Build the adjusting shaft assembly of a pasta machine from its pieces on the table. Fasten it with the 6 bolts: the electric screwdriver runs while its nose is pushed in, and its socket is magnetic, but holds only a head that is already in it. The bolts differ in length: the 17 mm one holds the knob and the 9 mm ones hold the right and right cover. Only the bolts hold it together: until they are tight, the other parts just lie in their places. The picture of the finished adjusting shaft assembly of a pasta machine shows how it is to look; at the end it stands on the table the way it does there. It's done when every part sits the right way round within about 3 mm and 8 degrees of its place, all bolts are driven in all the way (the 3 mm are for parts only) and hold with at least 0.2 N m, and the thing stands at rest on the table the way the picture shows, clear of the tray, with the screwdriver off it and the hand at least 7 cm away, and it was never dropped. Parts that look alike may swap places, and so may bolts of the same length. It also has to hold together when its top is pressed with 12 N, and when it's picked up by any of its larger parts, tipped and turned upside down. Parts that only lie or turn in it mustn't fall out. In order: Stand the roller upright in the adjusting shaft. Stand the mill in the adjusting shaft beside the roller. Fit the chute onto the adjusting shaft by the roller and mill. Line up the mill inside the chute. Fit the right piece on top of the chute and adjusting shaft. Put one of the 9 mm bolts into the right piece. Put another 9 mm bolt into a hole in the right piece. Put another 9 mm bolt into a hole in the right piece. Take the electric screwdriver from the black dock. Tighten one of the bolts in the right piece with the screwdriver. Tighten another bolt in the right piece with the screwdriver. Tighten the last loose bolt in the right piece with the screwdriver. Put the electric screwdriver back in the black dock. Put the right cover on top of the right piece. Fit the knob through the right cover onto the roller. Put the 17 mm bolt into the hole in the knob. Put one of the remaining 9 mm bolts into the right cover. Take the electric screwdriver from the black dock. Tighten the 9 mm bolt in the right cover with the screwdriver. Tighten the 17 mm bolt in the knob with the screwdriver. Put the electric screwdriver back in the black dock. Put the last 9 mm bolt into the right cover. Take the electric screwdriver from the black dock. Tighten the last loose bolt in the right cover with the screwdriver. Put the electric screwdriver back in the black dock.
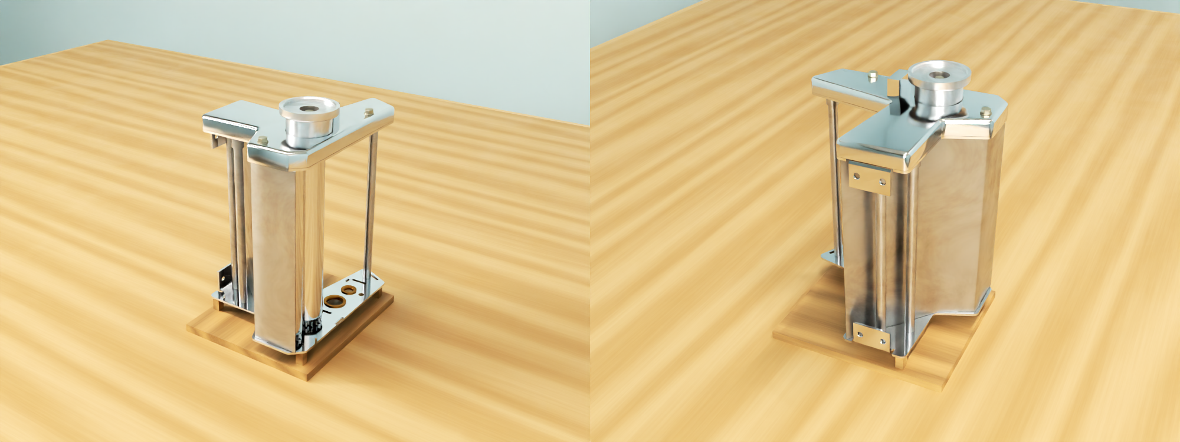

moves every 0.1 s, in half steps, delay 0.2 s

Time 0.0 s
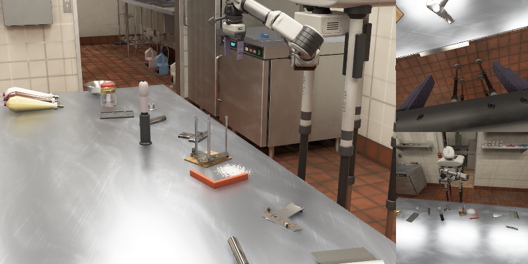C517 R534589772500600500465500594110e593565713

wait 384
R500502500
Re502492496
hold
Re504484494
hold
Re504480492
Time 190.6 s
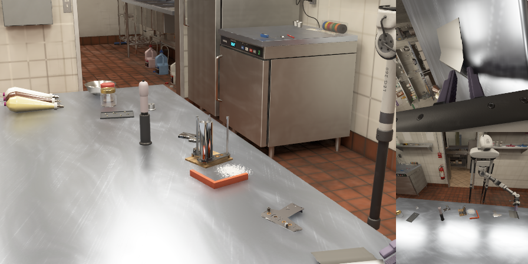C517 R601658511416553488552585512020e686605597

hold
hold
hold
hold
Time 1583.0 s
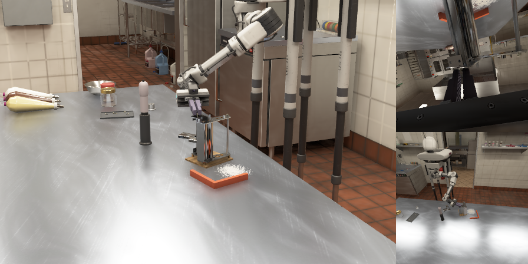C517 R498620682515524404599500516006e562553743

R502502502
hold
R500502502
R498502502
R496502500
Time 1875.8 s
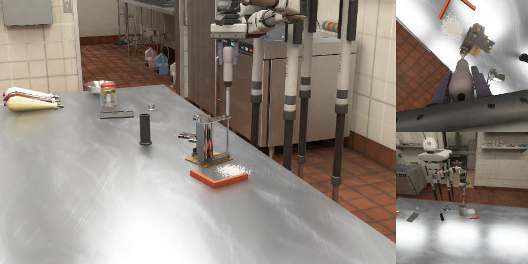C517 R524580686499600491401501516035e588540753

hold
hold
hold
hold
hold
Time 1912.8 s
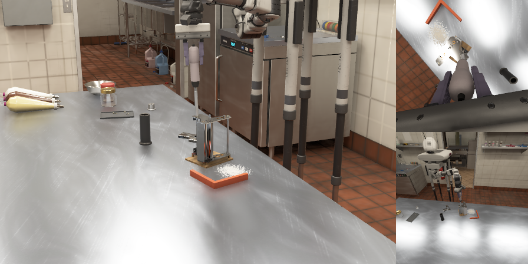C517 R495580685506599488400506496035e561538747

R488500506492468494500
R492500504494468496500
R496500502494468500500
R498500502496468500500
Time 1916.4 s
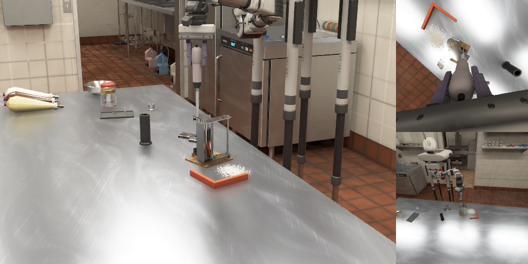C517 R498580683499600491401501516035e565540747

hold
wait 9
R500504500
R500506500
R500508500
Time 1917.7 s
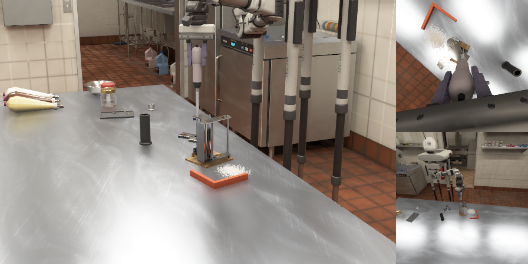C517 R498580683499600491401500516035e565540747

R500508498
hold
R502508500
hold
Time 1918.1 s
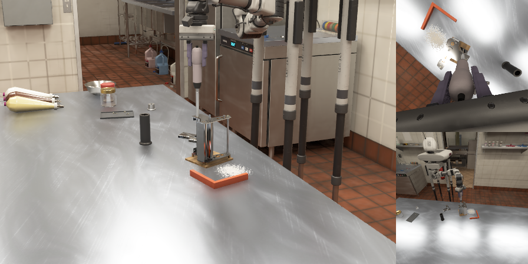C517 R498581683499600491401500516035e566540747

R500508502
R498508500
R498508500
R498510500
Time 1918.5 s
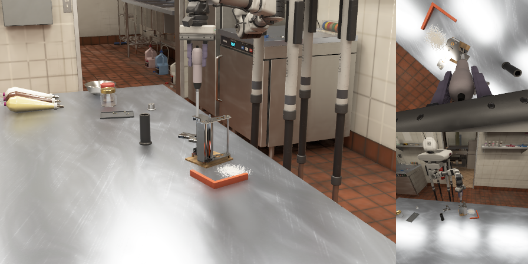C517 R498581683498599490401500516035e566541747

R498510498
hold
R500508498
hold
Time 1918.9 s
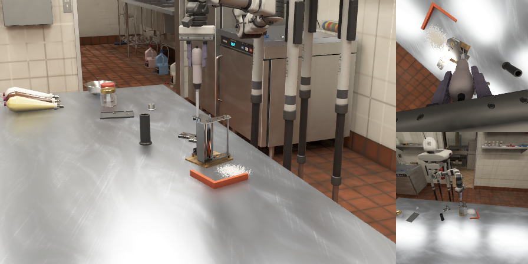C517 R498581683499600490401500516035e566541747

R502508500
R500510500
hold
hold
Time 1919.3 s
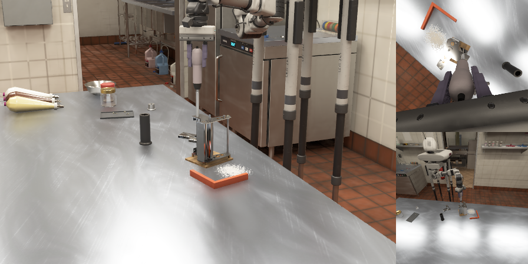C517 R498581683498600490401500516035e566541747

R498508500
R498510500
hold
R498508498
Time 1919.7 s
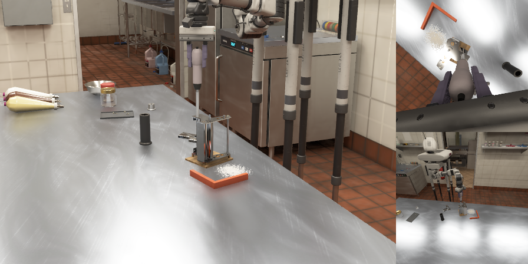C517 R498582683499600490401500516035e566541747

R500508498
R500510498
R500510500
hold
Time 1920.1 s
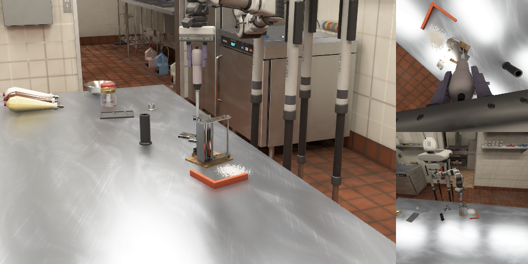C517 R498582683499600491401500516035e566541747

hold
hold
hold
R500510500
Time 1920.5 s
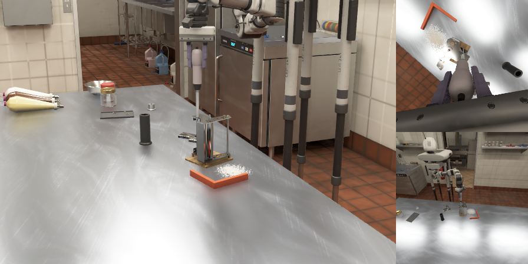C517 R498582683499600490401500516035e566541747

hold
hold
hold
hold
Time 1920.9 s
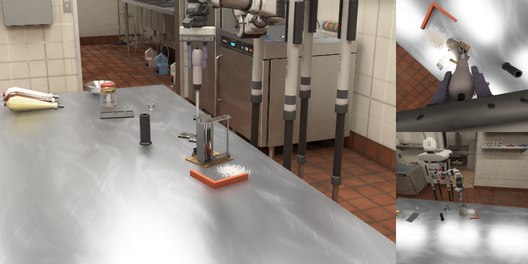C517 R498582683498600490401500515035e567541747

hold
hold
R498510500
hold
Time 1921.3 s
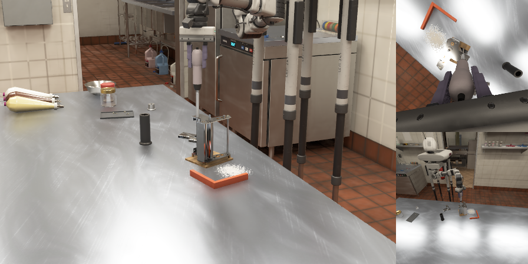C517 R498582683499600490401500516035e566541747

hold
R500510498
hold
hold
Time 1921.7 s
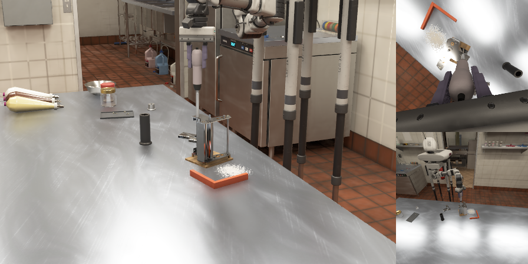C517 R498582683499600490401500516035e566541747

hold
hold
hold
hold
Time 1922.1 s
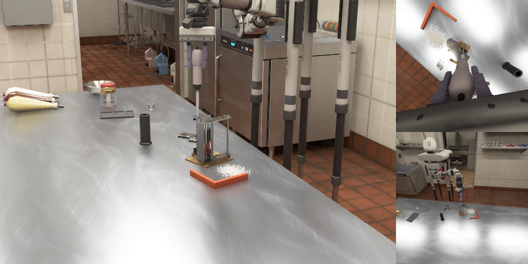C517 R498582683499600491401500516035e566541746

hold
hold
hold
hold
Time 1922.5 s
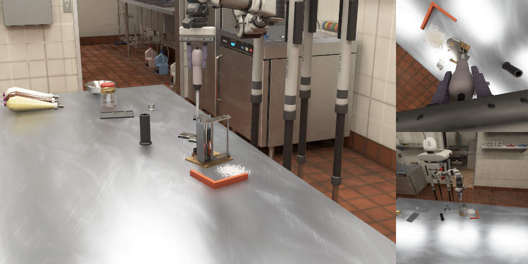C517 R498582683499600491401500516035e566541746

hold
hold
hold
hold
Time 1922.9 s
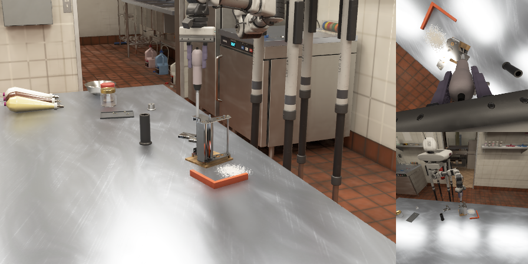C517 R498582683499600491401500516035e566541746

hold
hold
hold
hold
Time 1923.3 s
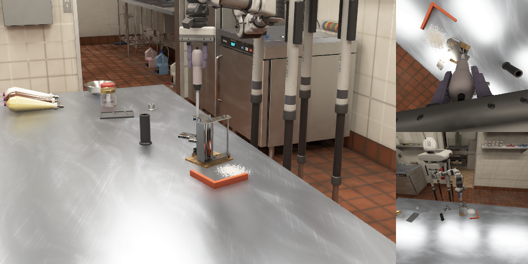C517 R498582683499600491401500516035e566541746

hold
hold
hold
hold
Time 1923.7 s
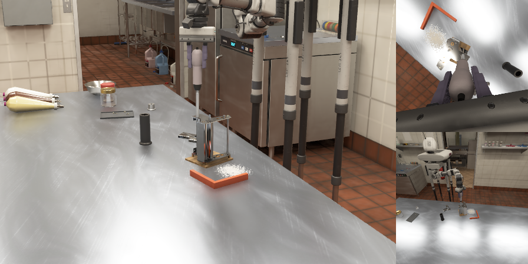C517 R498582683499600491401500516035e566541746

hold
hold
hold
hold
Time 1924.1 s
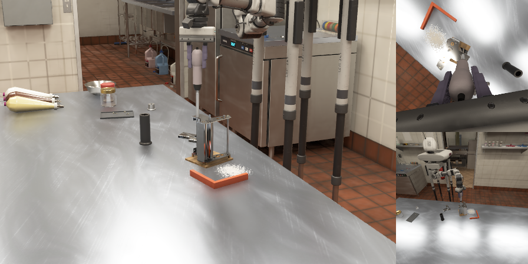C517 R498582683499600491401500516035e566541746

hold
hold
hold
hold
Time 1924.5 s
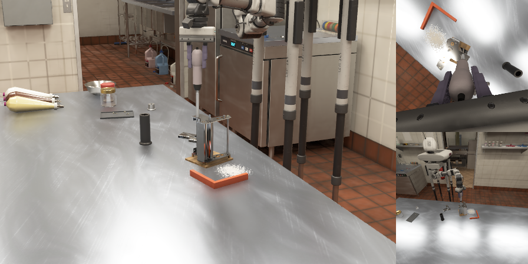C517 R498582683499600491401500516035e566541746

hold
hold
hold
hold
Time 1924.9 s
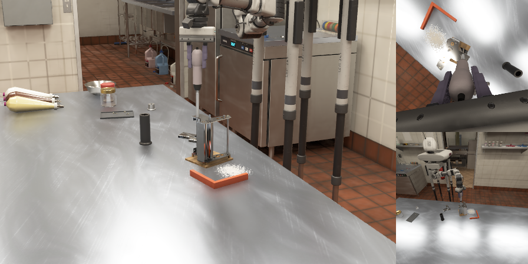C517 R498582683499600491401500516035e566541746

hold
hold
hold
hold
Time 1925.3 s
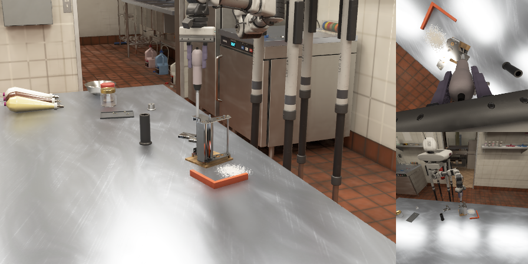C517 R498582683499600491401500516035e566541746

hold
hold
hold
hold
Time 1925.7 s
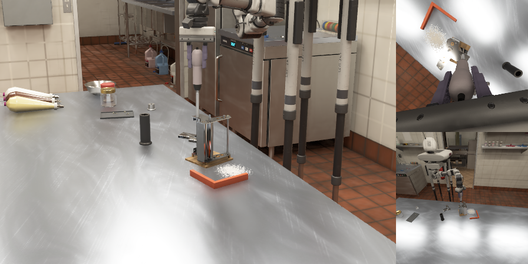C517 R498582683499600491401500516035e566541746

hold
hold
hold
hold
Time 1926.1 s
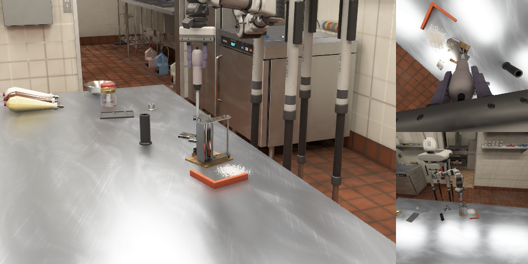C517 R498582683499600491401500516035e566541746

hold
hold
hold
hold
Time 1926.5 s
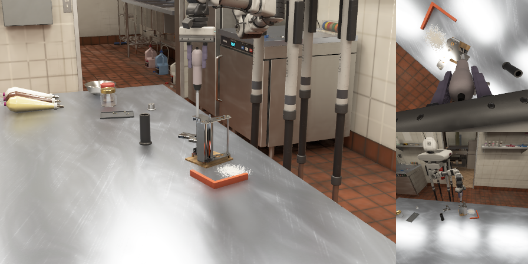C517 R498582683499600491401500516035e566541746

hold
hold
hold
hold
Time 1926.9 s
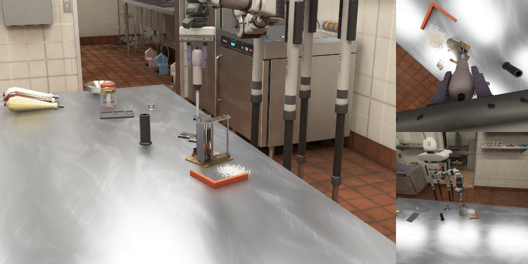C517 R498582683499600491401500516035e566541746

hold
hold
hold
hold
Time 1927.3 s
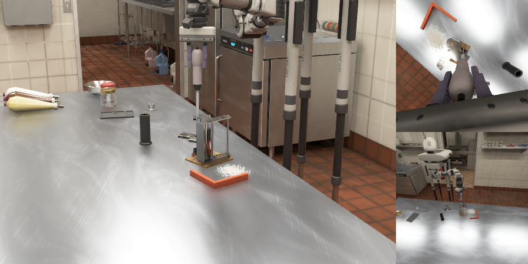C517 R498582683499600491401500516035e566541746

hold
hold
hold
R498508500
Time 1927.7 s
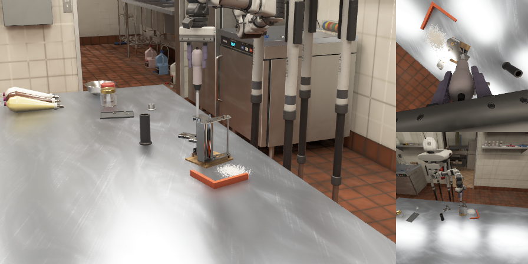C517 R498582683499600491401500516035e566541746

R498500500
R498488500
R498476504
R498462508
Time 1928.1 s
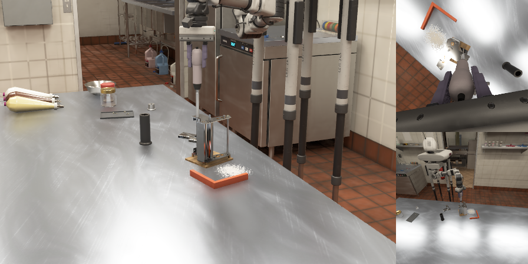C517 R498581683499600491401500516035e566541747

R498460514
R496476514
R496488508
hold
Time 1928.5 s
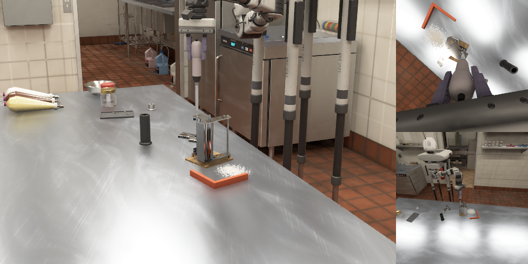C517 R498575685498600491401500516035e566538747

hold
hold
hold
hold
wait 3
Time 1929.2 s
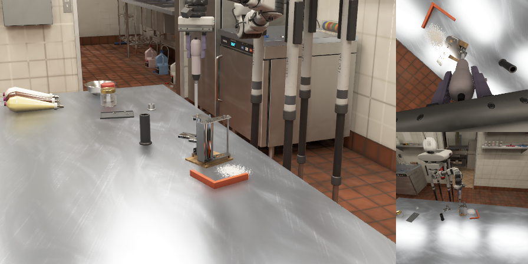C517 R497575686498600491401500516035e566537748

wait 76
R500500502
R502508508
R504516514
R504520514
R502518508
R500510504
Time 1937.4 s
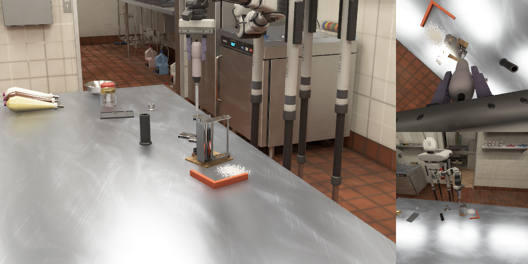C517 R498577688498600491401500516035e568538748

R500502502
hold
hold
hold
hold
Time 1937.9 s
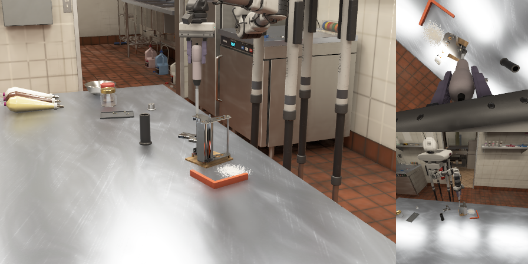C517 R498579688498600491401500516035e569539748

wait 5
R500498500
R500502500
R500504500
R500504500
R500498500
hold
hold
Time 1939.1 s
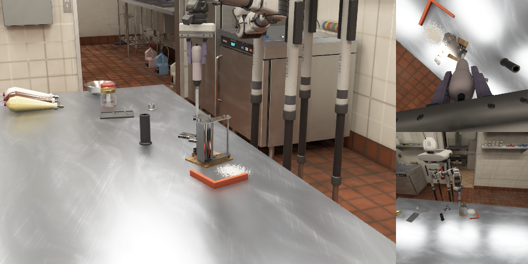C517 R498580688498600491401500516035e569540747

hold
hold
hold
hold
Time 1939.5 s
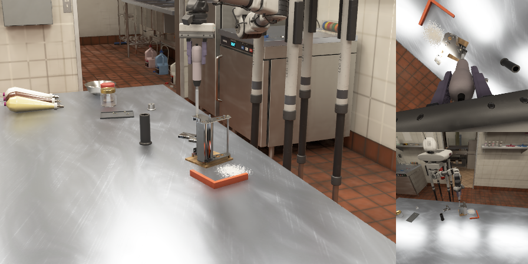C517 R498580688498600491401500516035e569540747

hold
hold
hold
hold
R500500500
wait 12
R500500500498498500500
R500500500498486500500
R500500500500474500500
R498500500500468498500
R500502500500468498500
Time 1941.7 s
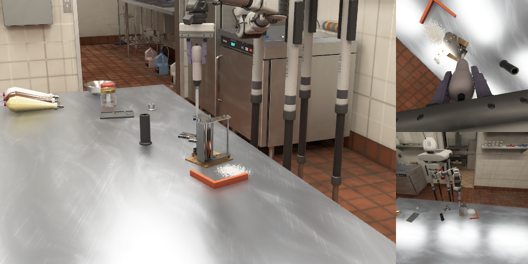C517 R498580688499600491400500509035e569539748

R500500500500468500500
R502500500500466500500
R500500500500466500500
R500498502500468500500
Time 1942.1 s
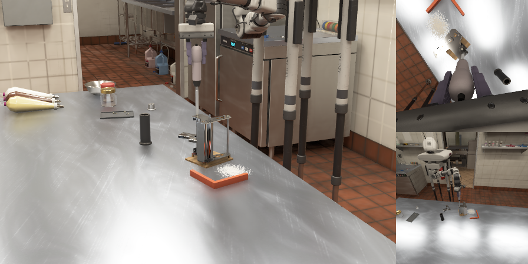C517 R498580688502600491401500485035e568538748

R500500502500468500500
R500500500500468500500
R500502500500468500500
R500502500500468500500
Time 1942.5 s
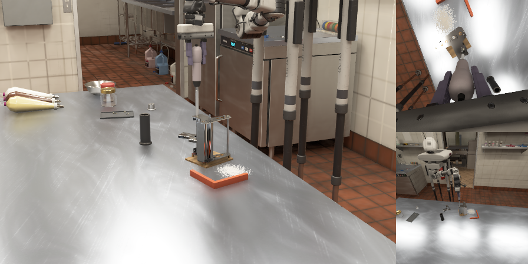C517 R498580688504600491408500461035e567538748

R500502500500468500500
R500502500500468500500
R500502500500468500500
R500502500500468500500
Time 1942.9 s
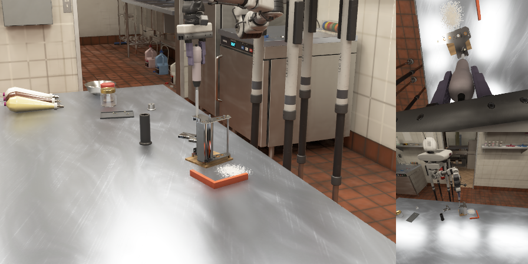C517 R498580689506600492420500440035e565537748

R500502500500468500500
R500502500500472500500
R500500500502494500500
R500500500502518500500
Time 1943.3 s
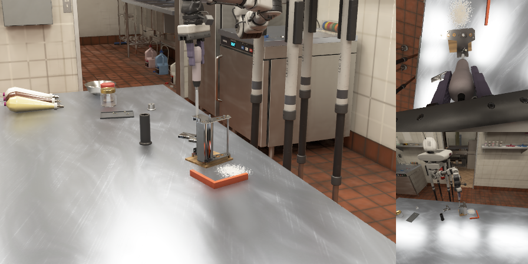C517 R498580689508600494437500422035e564536748

R500500500500532500500
R500500500500534500500
R500502500500534500500
R500500500500532500500
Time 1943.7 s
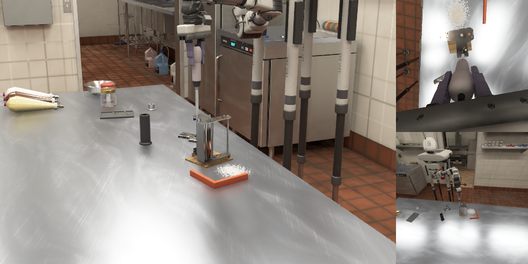C517 R498580689507600493427500432035e564537748

R500502500500532500500
R500502500500532500500
R500500500500532500500
R500500498502532500500
